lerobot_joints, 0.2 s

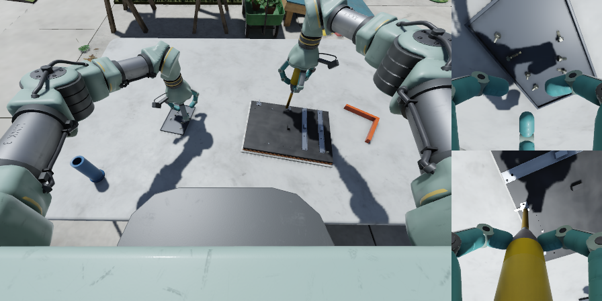R joints 88 22 -96 46 -119 102 55, 656 -243 896, -2 -1 -100, -46 89 0, 28, tips 0 -25 132, 18 11 132, -18 10 132. L joints 78 22 -96 60 -118 82 90, 628 155 793, 7 -8 -99, 28 96 -6, 43, tips 0 30 133, 26 -15 133, -26 -15 133. Torso joints 358. Base. Head 0 59. Camera 96 0 1377, 52 0 -86, 0 -100 0
{"right_j1.pos": 87.8, "right_j2.pos": 21.7, "right_j3.pos": -96.1, "right_j4.pos": 45.8, "right_j5.pos": -118.9, "right_j6.pos": 102.1, "right_j7.pos": 54.8, "right_grip.pos": 20, "right_thumb_x.pos": 0.0, "right_thumb_y.pos": -24.7, "right_thumb_z.pos": 131.7, "right_index_x.pos": 17.5, "right_index_y.pos": 10.5, "right_index_z.pos": 131.8, "right_middle_x.pos": -17.7, "right_middle_y.pos": 10.4, "right_middle_z.pos": 132.3, "left_j1.pos": 77.8, "left_j2.pos": 21.5, "left_j3.pos": -96.0, "left_j4.pos": 60.4, "left_j5.pos": -117.8, "left_j6.pos": 82.0, "left_j7.pos": 89.8, "left_grip.pos": 31, "left_thumb_x.pos": 0.0, "left_thumb_y.pos": 30.0, "left_thumb_z.pos": 132.7, "left_index_x.pos": 25.7, "left_index_y.pos": -14.8, "left_index_z.pos": 132.7, "left_middle_x.pos": -25.6, "left_middle_y.pos": -14.7, "left_middle_z.pos": 132.9, "t1.pos": 357.5, "forward.pos": 0.0, "left.pos": 0.0, "turn_left.pos": 0.0, "pan.pos": 0.0, "tilt.pos": 58.5}

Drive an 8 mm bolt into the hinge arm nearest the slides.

{"right_j1.pos": 88.8, "right_j2.pos": 22.4, "right_j3.pos": -98.8, "right_j4.pos": 48.1, "right_j5.pos": -116.7, "right_j6.pos": 100.1, "right_j7.pos": 28.2, "right_grip.pos": 9, "right_thumb_x.pos": 1.0, "right_thumb_y.pos": -3.8, "right_thumb_z.pos": 116.9, "right_index_x.pos": -8.5, "right_index_y.pos": -6.5, "right_index_z.pos": 106.8, "right_middle_x.pos": 4.2, "right_middle_y.pos": -2.8, "right_middle_z.pos": 114.3, "left_j1.pos": 77.8, "left_j2.pos": 21.5, "left_j3.pos": -96.0, "left_j4.pos": 60.4, "left_j5.pos": -117.8, "left_j6.pos": 82.0, "left_j7.pos": 89.8, "left_grip.pos": 31, "left_thumb_x.pos": 0.0, "left_thumb_y.pos": 30.2, "left_thumb_z.pos": 132.7, "left_index_x.pos": 25.8, "left_index_y.pos": -14.7, "left_index_z.pos": 132.6, "left_middle_x.pos": -25.7, "left_middle_y.pos": -14.7, "left_middle_z.pos": 132.8, "t1.pos": 357.5, "forward.pos": 0.0, "left.pos": -0.1, "turn_left.pos": 0.0, "pan.pos": 0.0, "tilt.pos": 58.5}
